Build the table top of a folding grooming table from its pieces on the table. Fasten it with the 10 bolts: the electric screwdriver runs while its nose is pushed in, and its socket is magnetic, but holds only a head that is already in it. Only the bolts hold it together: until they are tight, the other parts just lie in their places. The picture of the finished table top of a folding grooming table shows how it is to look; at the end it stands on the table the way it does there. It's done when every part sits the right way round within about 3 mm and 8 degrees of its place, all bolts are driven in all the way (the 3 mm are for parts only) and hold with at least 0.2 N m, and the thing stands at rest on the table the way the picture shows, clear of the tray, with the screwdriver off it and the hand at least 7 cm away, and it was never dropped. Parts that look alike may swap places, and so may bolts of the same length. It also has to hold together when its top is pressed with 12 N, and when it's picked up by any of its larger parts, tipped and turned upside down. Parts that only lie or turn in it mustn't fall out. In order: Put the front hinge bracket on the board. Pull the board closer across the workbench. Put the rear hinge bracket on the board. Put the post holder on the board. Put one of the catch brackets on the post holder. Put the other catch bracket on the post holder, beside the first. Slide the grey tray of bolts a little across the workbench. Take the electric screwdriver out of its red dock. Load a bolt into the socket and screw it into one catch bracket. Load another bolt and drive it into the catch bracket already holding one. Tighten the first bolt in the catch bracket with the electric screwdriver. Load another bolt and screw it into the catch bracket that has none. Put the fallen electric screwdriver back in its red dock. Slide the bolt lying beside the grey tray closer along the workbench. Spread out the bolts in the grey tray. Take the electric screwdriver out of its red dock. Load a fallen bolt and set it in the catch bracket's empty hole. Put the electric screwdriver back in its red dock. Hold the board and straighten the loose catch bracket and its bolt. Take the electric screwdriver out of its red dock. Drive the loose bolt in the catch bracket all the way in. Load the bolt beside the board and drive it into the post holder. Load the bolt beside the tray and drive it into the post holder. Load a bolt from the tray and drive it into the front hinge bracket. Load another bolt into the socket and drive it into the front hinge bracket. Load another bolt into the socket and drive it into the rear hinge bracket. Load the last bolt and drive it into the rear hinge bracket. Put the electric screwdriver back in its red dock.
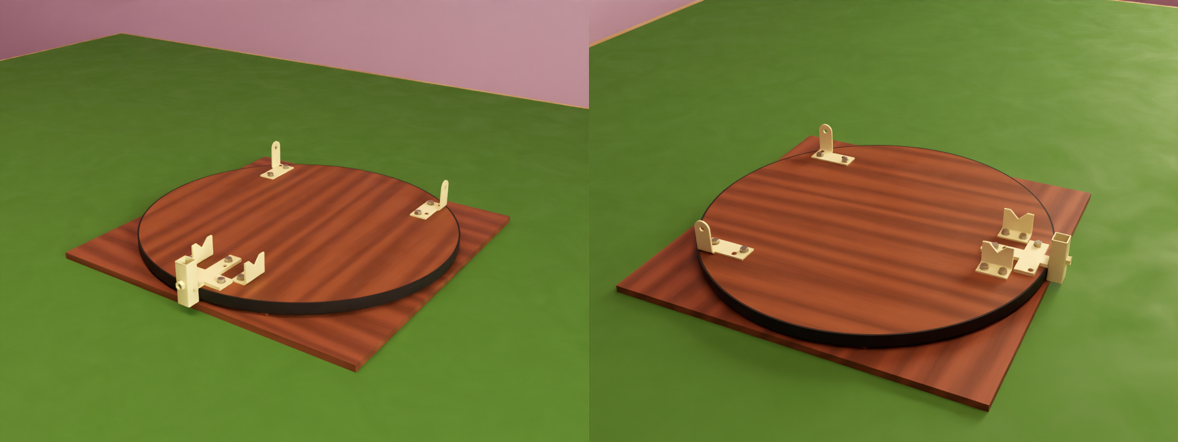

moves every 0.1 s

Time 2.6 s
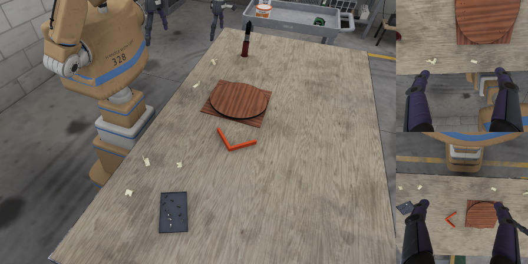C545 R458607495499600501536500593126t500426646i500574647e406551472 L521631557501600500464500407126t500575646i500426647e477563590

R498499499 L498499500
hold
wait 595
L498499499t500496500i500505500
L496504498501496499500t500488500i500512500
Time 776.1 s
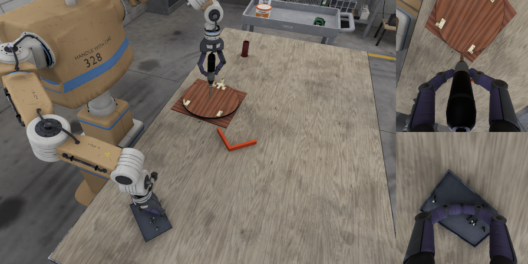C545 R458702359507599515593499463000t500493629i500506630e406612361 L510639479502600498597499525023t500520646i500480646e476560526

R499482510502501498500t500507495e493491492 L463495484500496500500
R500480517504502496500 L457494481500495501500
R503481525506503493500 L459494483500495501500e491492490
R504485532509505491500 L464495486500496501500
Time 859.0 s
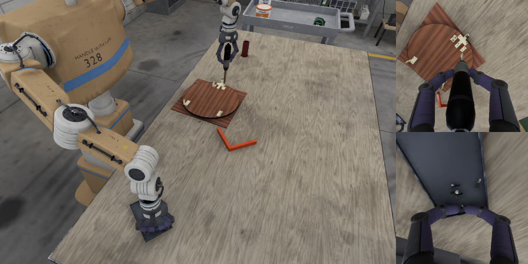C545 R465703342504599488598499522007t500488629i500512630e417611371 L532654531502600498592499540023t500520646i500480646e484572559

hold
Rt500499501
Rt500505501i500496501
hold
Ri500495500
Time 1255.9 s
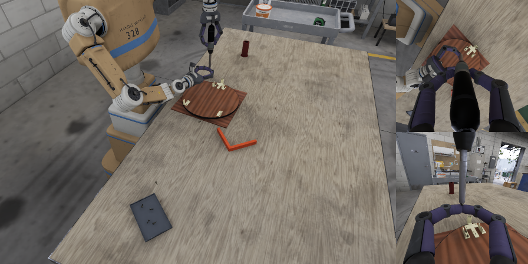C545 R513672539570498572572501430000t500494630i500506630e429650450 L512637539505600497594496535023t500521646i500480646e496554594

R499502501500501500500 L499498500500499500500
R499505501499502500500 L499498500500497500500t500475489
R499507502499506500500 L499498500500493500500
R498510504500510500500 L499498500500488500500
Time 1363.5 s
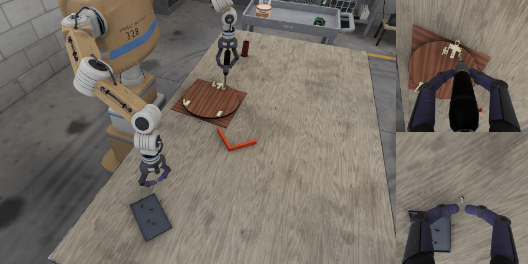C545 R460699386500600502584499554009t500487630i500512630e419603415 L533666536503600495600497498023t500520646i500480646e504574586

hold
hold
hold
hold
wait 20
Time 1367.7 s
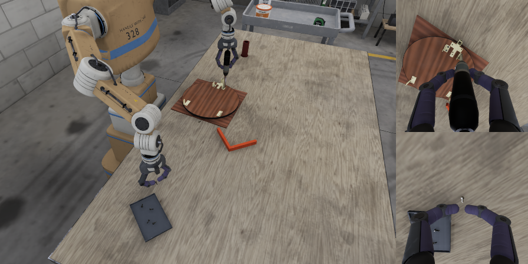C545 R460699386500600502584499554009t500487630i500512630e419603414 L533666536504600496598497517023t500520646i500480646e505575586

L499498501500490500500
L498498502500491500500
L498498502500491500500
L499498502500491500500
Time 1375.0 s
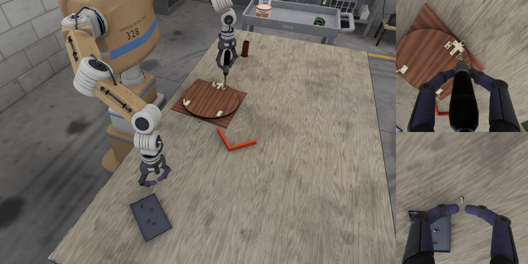C545 R460699386500600502584499554009t500487630i500512630e419603414 L533666536504600496592497538023t500520646i500480646e505577586

L498499502501489500500
L498499502500487500500
L499499501500486500500
L499499502500486500500
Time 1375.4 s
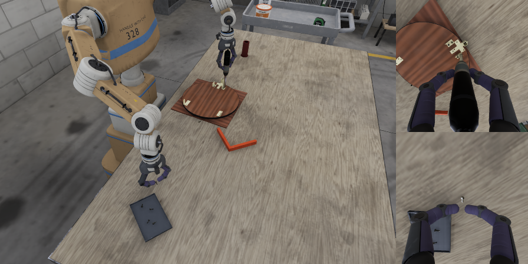C545 R460699386500600502584499554009t500487630i500512630e419603414 L533666536505600498584497555023t500520646i500480646e505578585

L498499502500486500500
L498499502500486500500
L498499502501486500500
L498499501501487500500
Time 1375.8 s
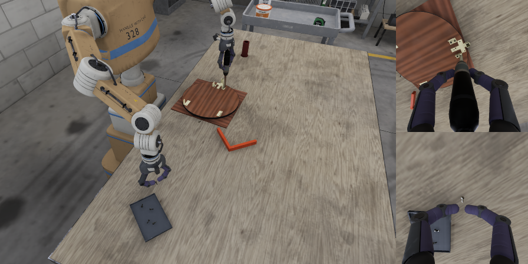C545 R460699386500600502584499554009t500487630i500512630e419603414 L533666536506600499570497571023t500520646i500480646e505579584

L498499501500486500500
L498499502500486500500
L499499502500486500500
L499498502500487500500
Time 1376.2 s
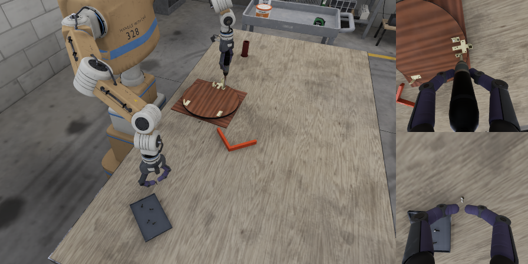C545 R460699386500600502584499554009t500487630i500512630e419603414 L533666536506600500554497584023t500520646i500480646e505580584

L498498502500487500500
L498499502500491500500
hold
hold
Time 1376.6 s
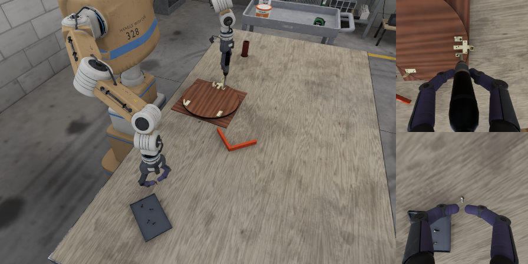C545 R460699386500600502584499554009t500487630i500512630e419603414 L533666536506600500543497590023t500520646i500480646e506581583

hold
hold
hold
hold
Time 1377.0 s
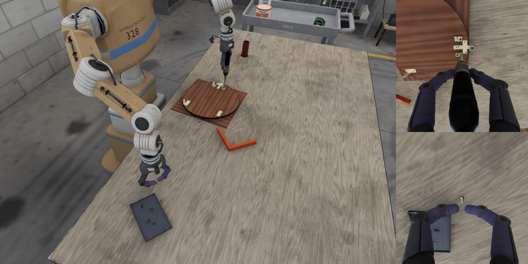C545 R460699386500600502584499554009t500487630i500512630e419603414 L533666536506600500543497590023t500520646i500480646e506581583

hold
hold
hold
hold
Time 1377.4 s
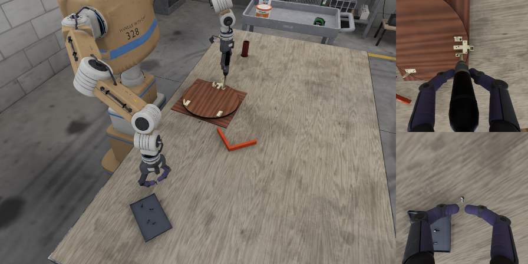C545 R460699386500600502584499554009t500487630i500512630e419603414 L533666536506600500543497590023t500520646i500480646e506581583

hold
hold
hold
hold
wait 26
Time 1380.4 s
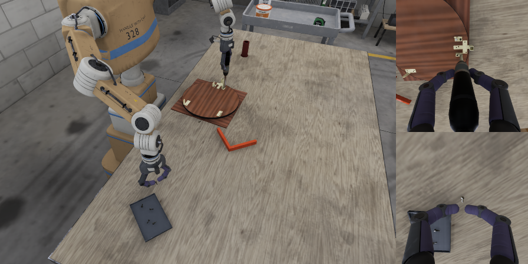C545 R460699386500600502584499554009t500487630i500512630e419603414 L533666536506600500543497590023t500520646i500480646e506581583

hold
hold
hold
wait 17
L498498502501495500500
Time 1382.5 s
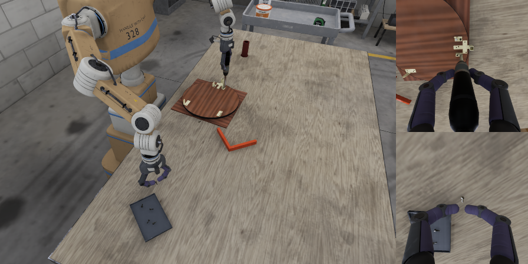C545 R460699386500600502584499554009t500487630i500512630e419603414 L533666536506600500543497590023t500520646i500480646e506581583

L498498502501490500500e496498492
L498498501500487500500e496496492
L499498502500486501500
L499499502500486501500
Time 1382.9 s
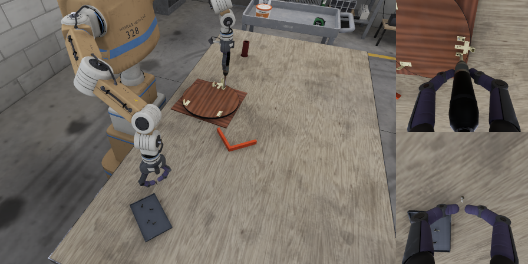C545 R460699386500600502584499554009t500487630i500512630e420602415 L533666536506600502526497597023t500520646i500480646e505580582

L498499502500486500500
L498499501500486500500e496501493
L498499501500486500500
L498499501500486500500e496500492
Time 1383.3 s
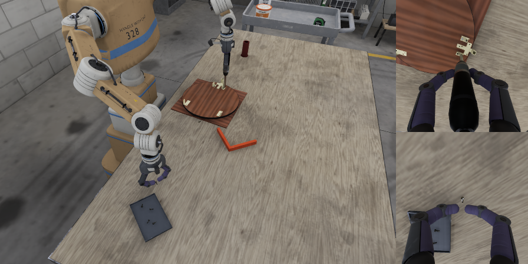C545 R460699386500600502584499554009t500487630i500512630e419603414 L533666536506600503505497600023t500520646i500480646e504580580

L498499502500487500500
L498499502500487500500
L498499502500486501500
L499499502500486501500e496501492
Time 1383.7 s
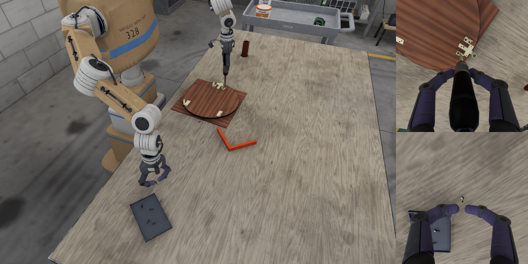C545 R460699386500600502584499554009t500487630i500512630e420602415 L533666536505600504487497599023t500520646i500480646e504581579

L499499502500487500500
L498499502500487500500
L498499502500486501500
L499499502500491501500e496501494
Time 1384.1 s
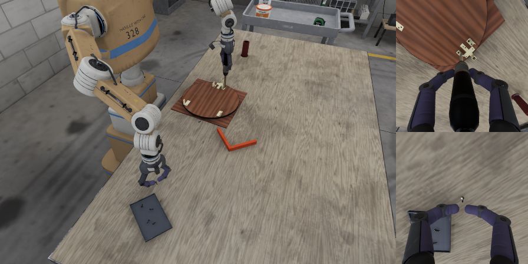C545 R460699386500600502584499554009t500487630i500512630e420602415 L533666535504600504465497593023t500520646i500480646e503581578

hold
hold
L498499502500500500500
hold
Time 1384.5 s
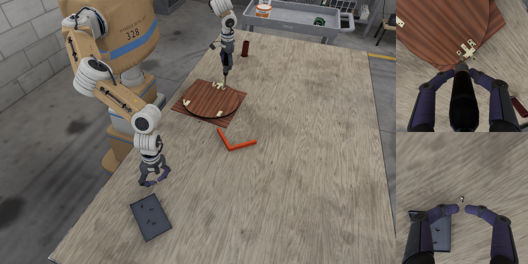C545 R460699386500600502584499554009t500487630i500512630e419603414 L533666535504600504462497592023t500520646i500480646e502580578

hold
hold
hold
hold
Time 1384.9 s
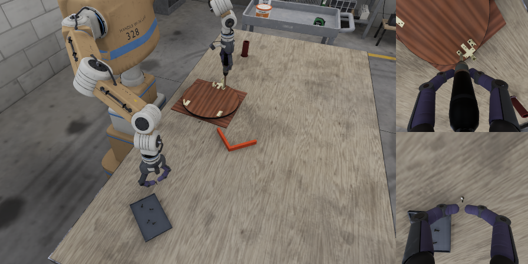C545 R460699386500600502584499554009t500487630i500512630e419603414 L533666535504600504462497592023t500520646i500480646e502580578

hold
hold
hold
hold
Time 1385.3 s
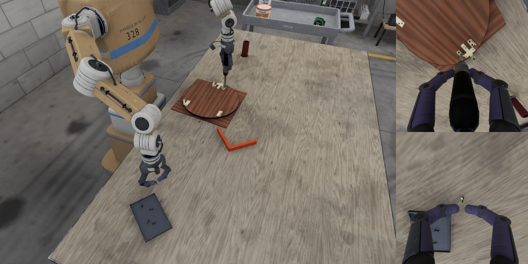C545 R460699386500600502584499554009t500487630i500512630e419603414 L533666535504600504462497592023t500520646i500480646e502580578

hold
hold
hold
hold
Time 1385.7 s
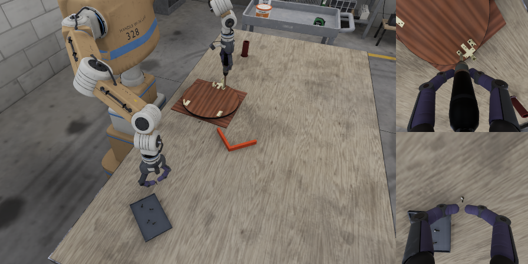C545 R460699386500600502584499554009t500487630i500512630e419603414 L533666535504600504462497592023t500520646i500480646e502580578

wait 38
Li500535482
hold
hold
hold
hold
hold
hold
hold
hold
hold
hold
hold
hold
hold
hold
hold
L498497502
L498493502
L498488502
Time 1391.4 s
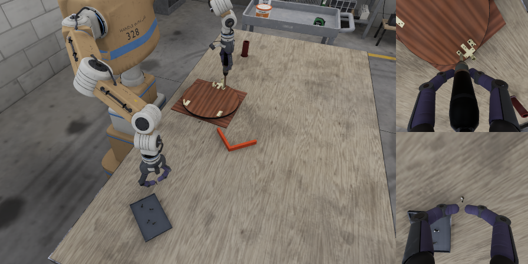C545 R460699386500600502584499554009t500487630i500512630e419603414 L533665535504600505462497592023t500520646i500480646e502580578

L499481502500501500500
L500481502500504501500
L499487501500509501500
L499493501500513500500
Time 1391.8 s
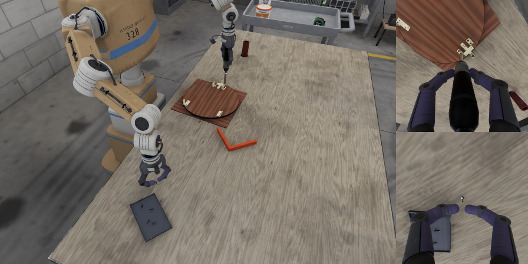C545 R460699386500600502584499554009t500487630i500512630e419603414 L533659535503600504466497594023t500520646i500480646e501576577

L498496501500516500500e497494498
L498497501500518501500
L499497501500518501500
L498498500500518501500
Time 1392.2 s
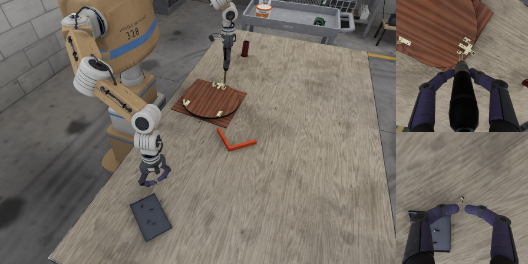C545 R460699386500600502584499554009t500487630i500512630e419603415 L533658535503600504494497600023t500520646i500480646e500574578

L498498500499518500500
L498498500499518500500
L499498501500518500500
L499498501500518500500
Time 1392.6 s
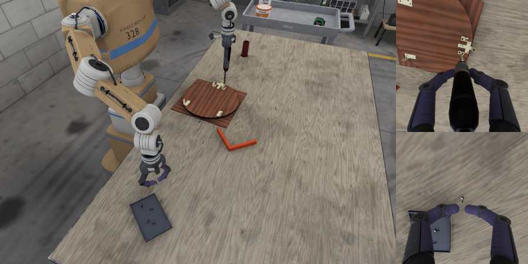C545 R460699386500600502584499554009t500487630i500512630e419603414 L532658534504600502522497598023t500520646i500480646e500572578

L498497501500518500500
L498497501500518500500
L499498500500518500500
L499498500499518500500
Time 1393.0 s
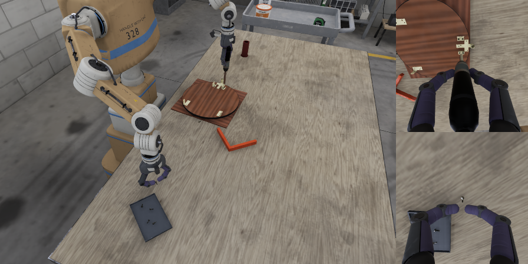C545 R460699386500600502584499554009t500487630i500512630e419603414 L532658533504600502548497588023t500520646i500480646e500571578

L498498500499518500500
L498498501500518500500e500504498
L499498501500517500500
L499498501500517500500
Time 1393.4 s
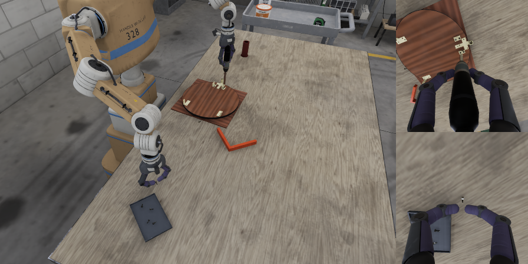C545 R460699386500600502584499554009t500487630i500512630e419603414 L532658533504600500570497572023t500520646i500480646e500571579

L499497500500518500500
L499498500500518500500e500503497
L499498500500518499500
L498498500500518499500
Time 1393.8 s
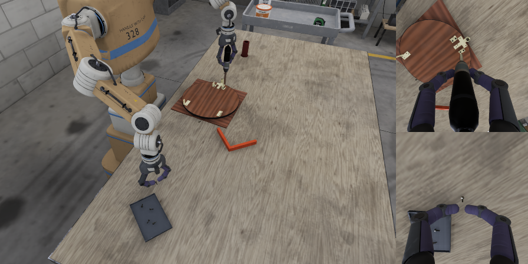C545 R460699386500600502584499554009t500487630i500512630e419603414 L532658532504600499587497550023t500520646i500480646e500570579

L498498500500518500500
L499498500500516500500e501505498
L499498500499514499500
L499498501499510499500
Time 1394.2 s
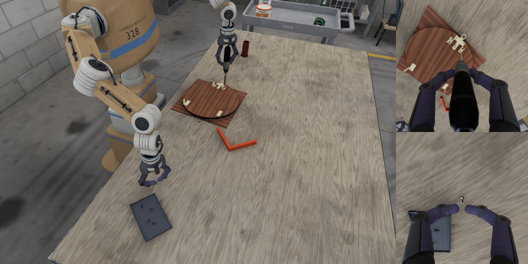C545 R460699386500600502584499554009t500487630i500512630e419603415 L532658531505600498596496527023t500520646i500480646e500570580

L499498502500505500500
hold
hold
hold
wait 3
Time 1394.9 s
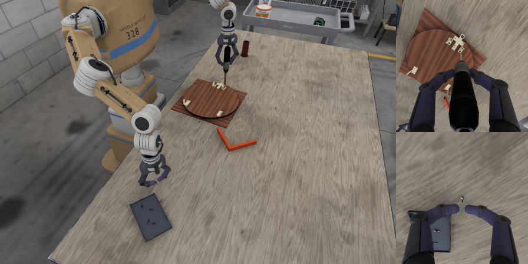C545 R460699386500600502584499554009t500487630i500512630e419603415 L532658531504600498597496523023t500520646i500480646e500570580

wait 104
L498498502
L497500504500502500500
L497502505500505500500
L497503506499506500500
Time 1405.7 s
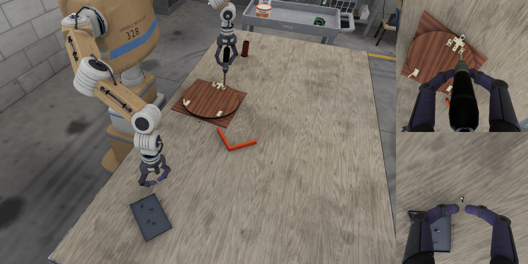C545 R460699386500600502584499554009t500487630i500512630e419603415 L531659532504600498598496519023t500520646i500480646e500570580

L497503506499505500500
hold
L498499502
hold
hold
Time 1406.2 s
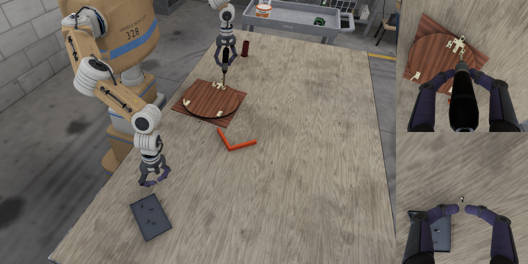C545 R460699386500600502584499554009t500487630i500512630e419603415 L531661533504600497599496515023t500520646i500480646e501570582

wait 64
L499499502
L499502503
L499504503
L499504503
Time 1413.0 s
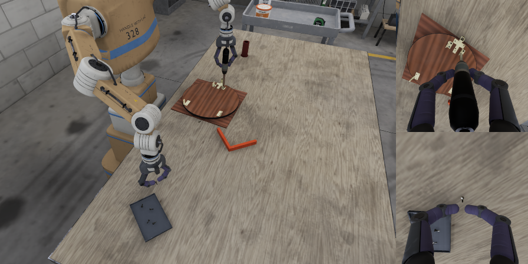C545 R460699386500600502584499554009t500487630i500512630e419603415 L531662533504600497599496515023t500520646i500480646e502571583

L499503502
L499502502
L498501502
L498500502
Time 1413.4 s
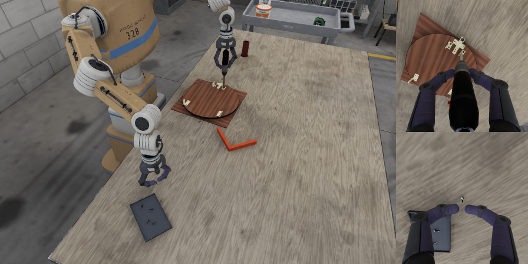C545 R460699386500600502584499554009t500487630i500512630e419603415 L531664534504600497599496515023t500520646i500480646e502572583

L499499501
hold
L499499502
hold
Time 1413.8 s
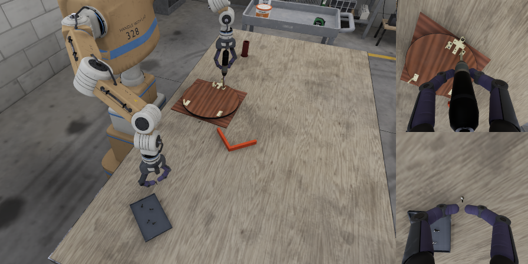C545 R460699386500600502584499554009t500487630i500512630e419603415 L531664534504600497599496515023t500520646i500480646e502572582

hold
hold
hold
hold
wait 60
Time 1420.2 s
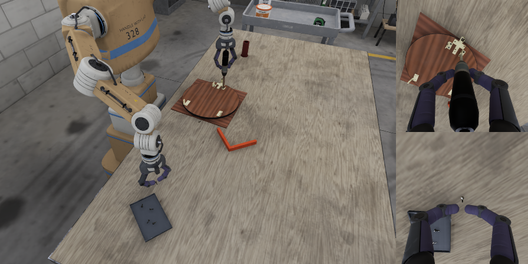C545 R460699386500600502584499554009t500487630i500512630e419603415 L531664534504600497599496515023t500520646i500480646e502572583

L499499501
L500499501
L500499501
L500498500
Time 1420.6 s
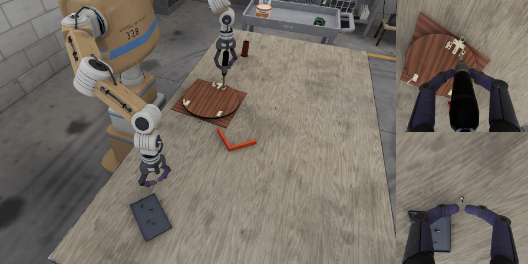C545 R460699386500600502584499554009t500487630i500512630e419603415 L531665533504600497599497515023t500520646i500480646e502573582

hold
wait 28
L499499501
hold
hold
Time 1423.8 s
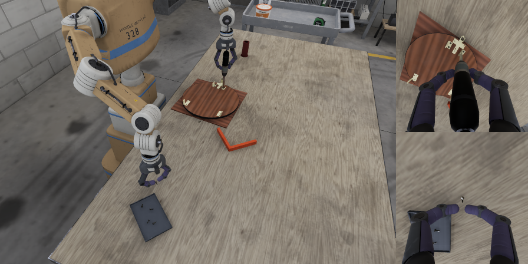C545 R460699386500600502584499554009t500487630i500512630e419603415 L531665533504600497599497515023t500520646i500480646e502573581

hold
hold
hold
hold
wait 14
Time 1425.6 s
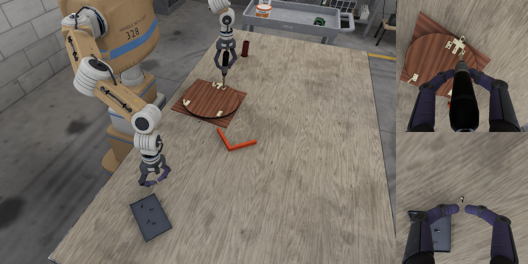C545 R460699386500600502584499554009t500487630i500512630e420603415 L531665533504600497599497515023t500520646i500480646e502573581

hold
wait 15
L500499501
L500499500
hold
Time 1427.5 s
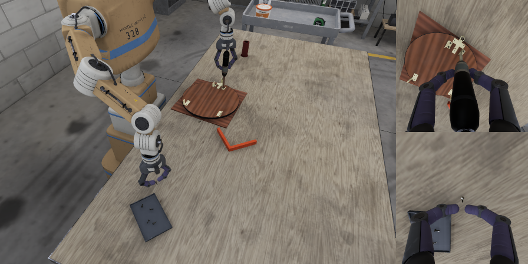C545 R460699386500600502584499554009t500487630i500512630e420603415 L531665533504600497599497515023t500520646i500480646e502573581

hold
L500500501
hold
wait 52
L498499502
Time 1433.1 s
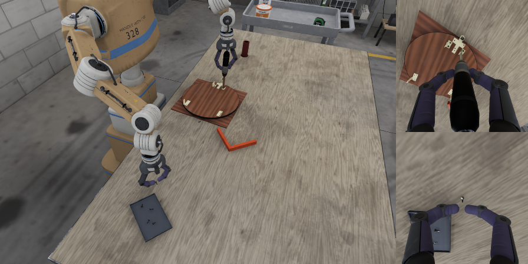C545 R460699386500600502584499554009t500487630i500512630e420603415 L531665533504600497599497515023t500520646i500480646e502573581

L498499503
L498499504
hold
L498499503
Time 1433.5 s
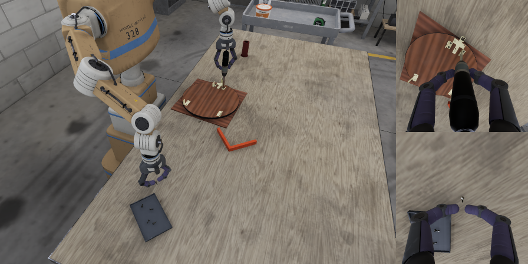C545 R460699386500600502584499554009t500487630i500512630e420603415 L531665533504600497599496515023t500520646i500480646e502573582

L498499503
hold
hold
hold
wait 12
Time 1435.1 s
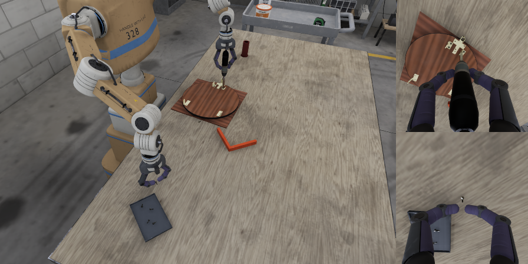C545 R460699386500600502584499554009t500487630i500512630e419603415 L531665533504600497599496515023t500520646i500480646e503573582

L499498502
hold
L499497502t500475488
L499496502
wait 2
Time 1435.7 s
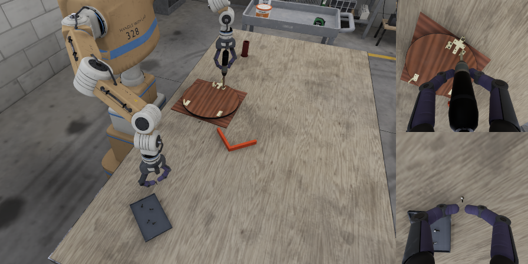C545 R460699386500600502584499554009t500487630i500512630e419603415 L531664533504600497599496515023t500520646i500480646e502572583

hold
hold
hold
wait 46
L499495501
